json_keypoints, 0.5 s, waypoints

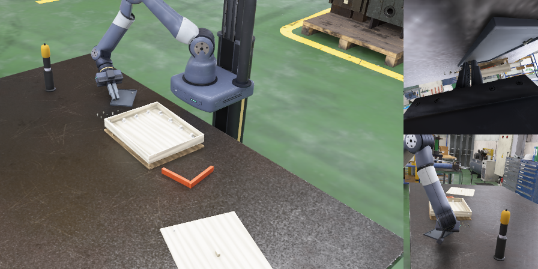R 435 -138 19, 23 79 -57, -96 28 0, 6. Base. Camera 1512 1477 1062, -60 -60 -54, -73 68 5
{"arm": {"points": [407.4, -232.7, 87.5, 447.6, -141.9, 18.8, 422.5, -134.6, 18.8]}, "base": [0.0, 0.0, 0.000]}

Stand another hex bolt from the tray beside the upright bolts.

{"arm": {"points": [408.3, -231.0, 103.7, 446.8, -140.3, 34.2, 424.1, -134.2, 33.5]}, "base": [0.0, 0.2, 0.000]}
